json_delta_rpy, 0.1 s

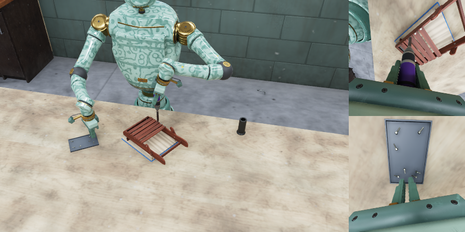R 548 -164 40, 0 0 -100, -66 -75 1, 9. L 406 148 216, 3 -34 -94, 100 8 1, 32. Base. Camera 1659 533 1214, -74 -17 -65, -22 98 0

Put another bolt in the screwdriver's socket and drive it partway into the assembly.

{"left": {"position": {"x": -0.3, "y": -0.4, "z": 1.7}, "grip": 0.00}}
